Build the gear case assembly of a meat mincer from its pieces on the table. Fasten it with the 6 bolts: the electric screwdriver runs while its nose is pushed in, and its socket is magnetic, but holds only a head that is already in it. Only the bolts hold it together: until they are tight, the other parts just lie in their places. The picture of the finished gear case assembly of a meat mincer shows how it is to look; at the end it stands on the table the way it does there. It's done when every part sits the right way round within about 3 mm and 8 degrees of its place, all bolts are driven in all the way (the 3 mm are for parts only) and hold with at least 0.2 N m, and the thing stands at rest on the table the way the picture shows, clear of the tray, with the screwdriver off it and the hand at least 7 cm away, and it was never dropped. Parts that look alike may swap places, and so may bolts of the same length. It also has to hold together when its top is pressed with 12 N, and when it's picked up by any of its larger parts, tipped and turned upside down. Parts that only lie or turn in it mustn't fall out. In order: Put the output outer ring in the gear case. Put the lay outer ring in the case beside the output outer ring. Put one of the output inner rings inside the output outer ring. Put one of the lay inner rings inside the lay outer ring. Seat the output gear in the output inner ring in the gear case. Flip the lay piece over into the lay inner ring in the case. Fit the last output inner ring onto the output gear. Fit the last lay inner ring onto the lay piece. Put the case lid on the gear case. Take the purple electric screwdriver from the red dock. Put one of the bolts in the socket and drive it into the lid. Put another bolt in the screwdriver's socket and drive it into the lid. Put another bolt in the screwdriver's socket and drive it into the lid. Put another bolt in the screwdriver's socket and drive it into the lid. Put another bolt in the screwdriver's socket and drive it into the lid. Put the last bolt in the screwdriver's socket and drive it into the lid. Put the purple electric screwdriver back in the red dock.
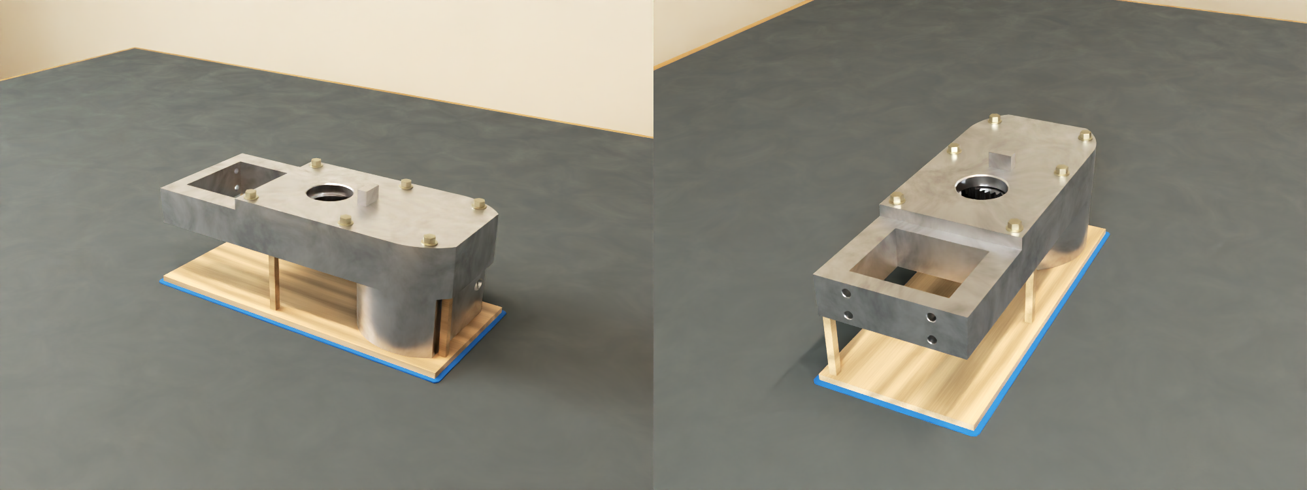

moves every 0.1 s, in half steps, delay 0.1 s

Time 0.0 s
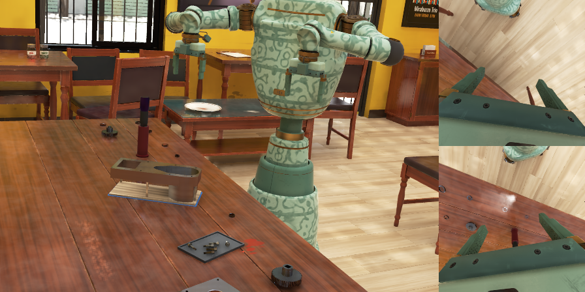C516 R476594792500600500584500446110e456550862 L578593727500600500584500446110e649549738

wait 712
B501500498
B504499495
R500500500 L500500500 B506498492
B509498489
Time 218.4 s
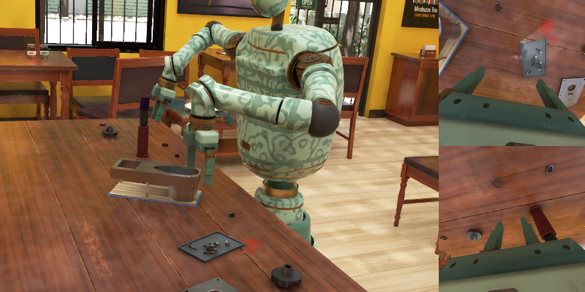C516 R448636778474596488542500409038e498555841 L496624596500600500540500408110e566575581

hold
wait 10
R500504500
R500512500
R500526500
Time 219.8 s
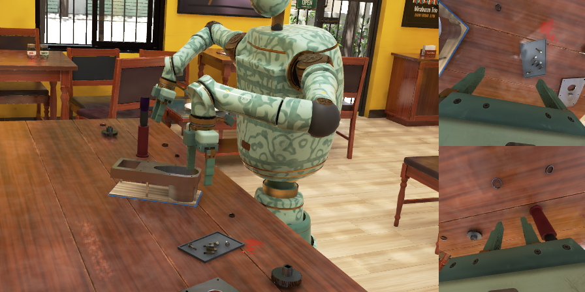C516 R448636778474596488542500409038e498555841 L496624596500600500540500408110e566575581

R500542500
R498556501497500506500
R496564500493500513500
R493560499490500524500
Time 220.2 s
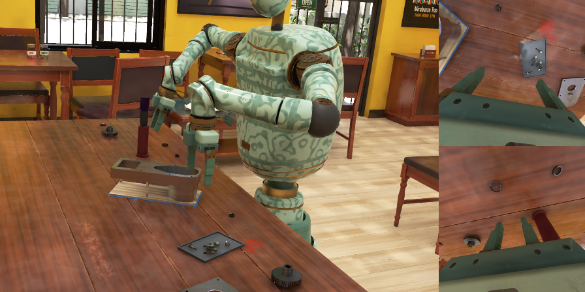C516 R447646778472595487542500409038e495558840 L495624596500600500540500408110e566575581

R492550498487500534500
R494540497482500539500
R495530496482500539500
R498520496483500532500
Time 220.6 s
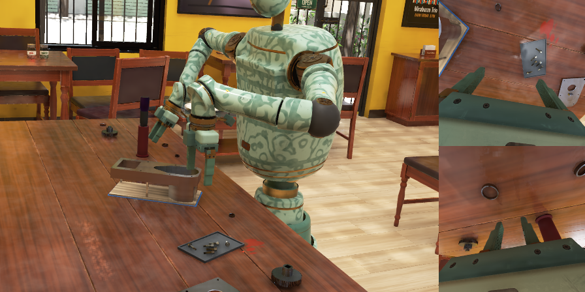C516 R445657778451584478541501409038e493561839 L496624596500600500540500408110e566575581

R500510496487498523500
R499504498493498513500
hold
hold
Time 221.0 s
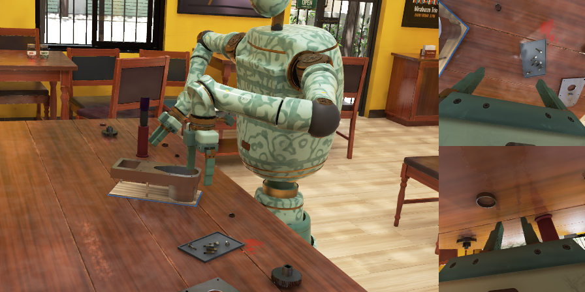C516 R445659777440575472542500409038e492564839 L496624596500600500540500408110e566575581

hold
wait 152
R500498500502502499500
R503496501503502494500
R504490503508500485500
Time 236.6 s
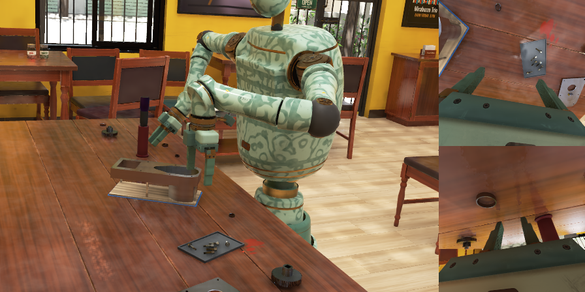C516 R445659777440575472542500409038e492564839 L496624596500600500540500408110e566575581

R505482504513500473500
R506476506518498465500
R503468505520494462500
R497464506518486463500
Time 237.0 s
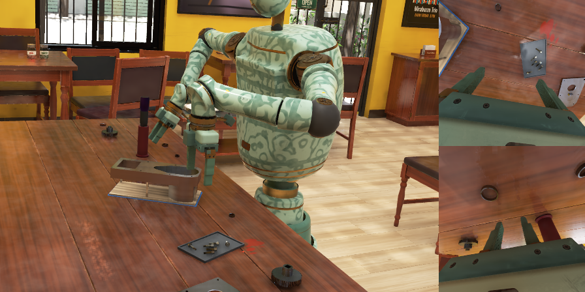C516 R446656778453586479542501409038e493561840 L496624596500600500540500408110e566575581

R482460510515476469500
R468458513512466480500
R454456516509456488500
R445458516505450493500
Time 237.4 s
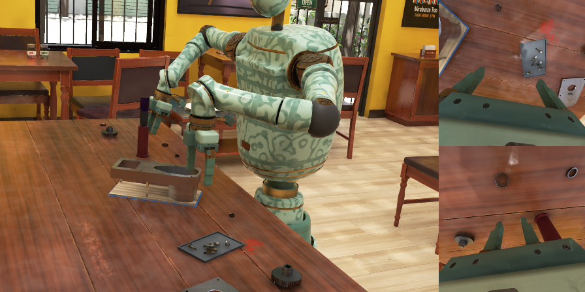C516 R442648780475596485556501417038e493559839 L495624596500600500540500408110e566575581

R442464518502448495500
R438468520499448498500
R434472520500446500500
R432474521498446501500
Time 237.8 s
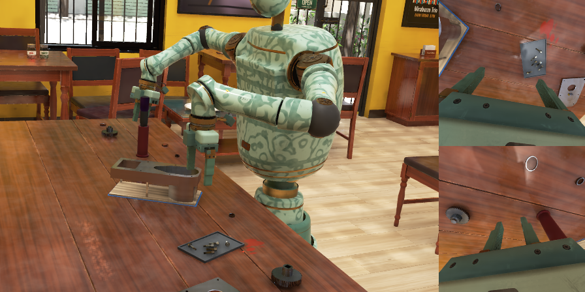C516 R430640784486597480582500443038e490560838 L495624596500600500540500408110e566575581

R432482521497448499500
R432488521496450502500
R440496519496456502500
R454500516497464504500
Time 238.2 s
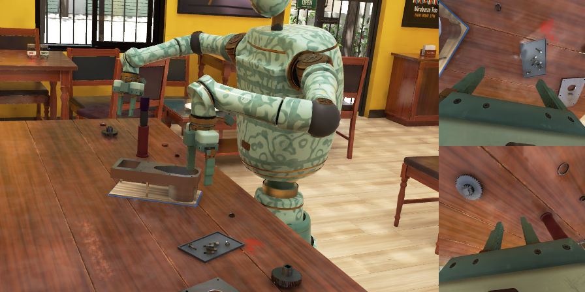C516 R415636788495596474598499478038e482567833 L495624596500600500540500408110e566575581

R469500510497476504500e476510481
R483502507499486503500
R493500504
R499500503500498500500
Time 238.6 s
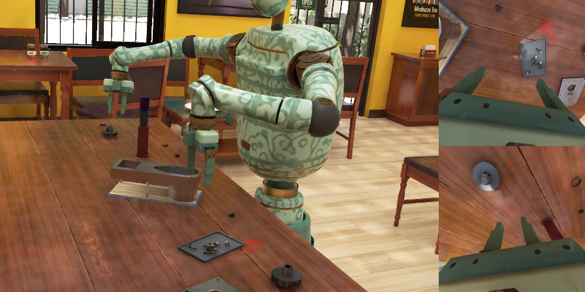C516 R408636790499596471600500497038e476570829 L495623596500600500540500408110e566575581

hold
R502500499
hold
hold
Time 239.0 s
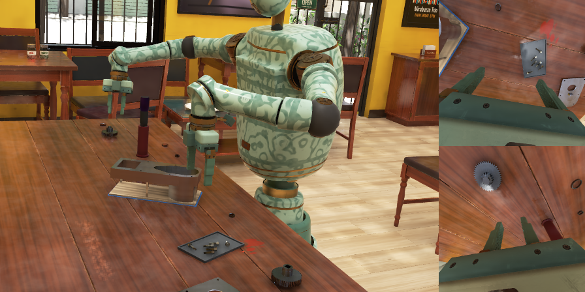C516 R408636791500596471600500498038e476570829 L495624596500600500540500408110e566575581

hold
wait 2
B500495500
B500485500
B500473500
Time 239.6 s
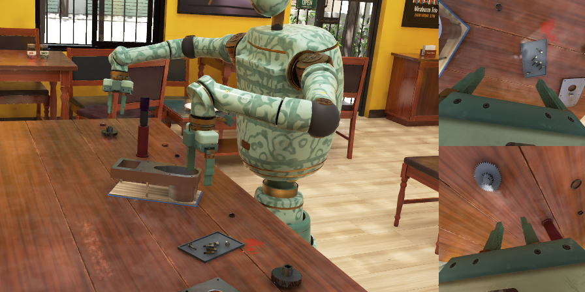C516 R408636791500596471600500498038e476570829 L495624596500600500540500408110e566575581

B500463500
B500455500
B500450500
B500448500
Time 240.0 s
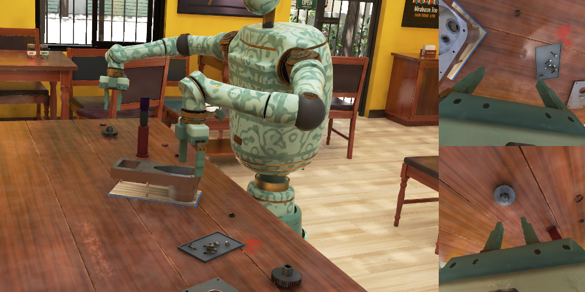C516 R401636807500596471600500498038e470570843 L488624612500600500540500408110e560575595

B500448500
B500453500
B500460500
B500469500
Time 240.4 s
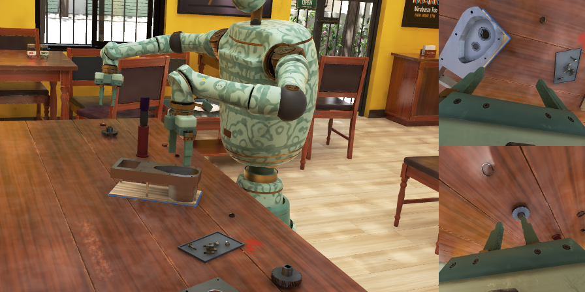C516 R392636826500596471600500498038e461570862 L480623631500600500540500408110e551575614

B500481500
hold
hold
hold
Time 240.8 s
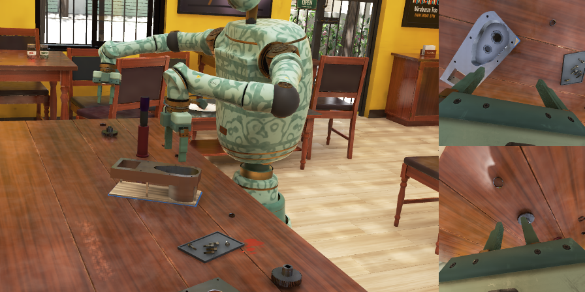C516 R389636832500596471600500498038e458570870 L477623637500600500540500408110e547575622

hold
R499500503
hold
hold
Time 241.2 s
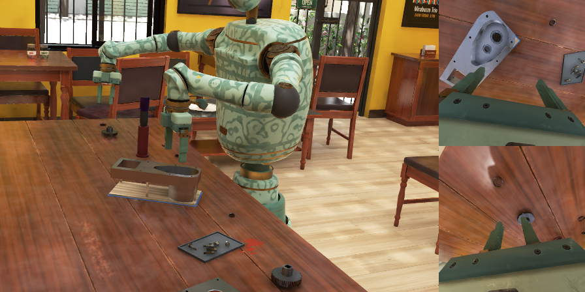C516 R389636832500596471600500498038e458570870 L477623637500600500540500408110e547575622

hold
hold
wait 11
R501506502
R501516502
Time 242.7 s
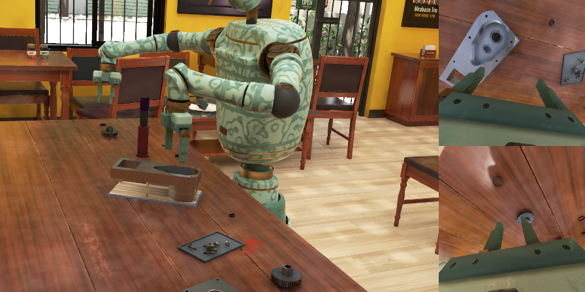C516 R390636832500596471600500498038e458570870 L477624637500600500540500408110e547575622

R500532500
R500546500
R502560499494500501500
R503564496485500501500
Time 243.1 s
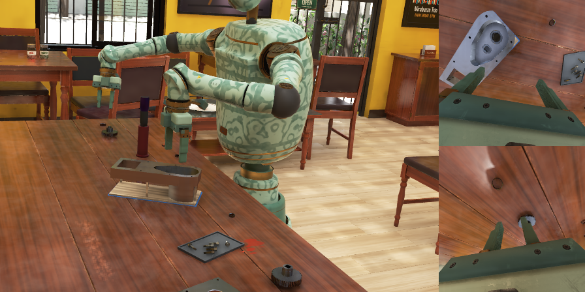C516 R389642832500596471600500498038e457572869 L477624637500600500540500408110e548575622

R503558494470500500500
R502548492462500500500
R501536493458500502500
R499526494459502504500
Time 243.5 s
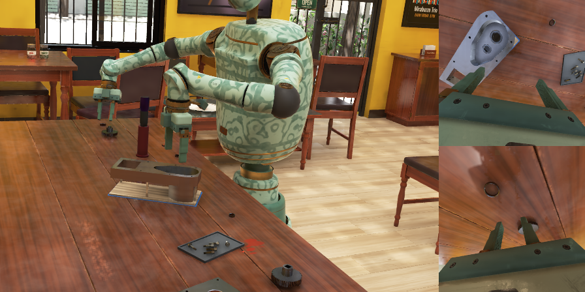C516 R390655830500588453600499499038e456579866 L477624637500600500540500408110e548575622

R499516494470502503500
R500510496480500502500
hold
hold
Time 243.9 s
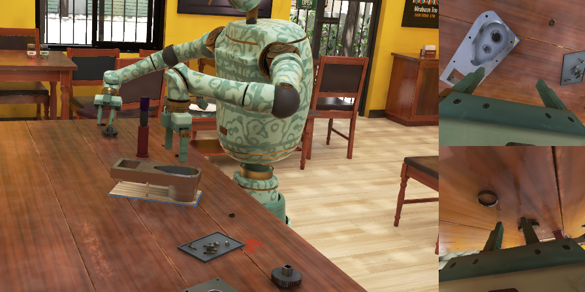C516 R390659829499576435600500498038e455585863 L477624637500600500540500408110e548575622

R503498501500500500500
hold
hold
R500500500
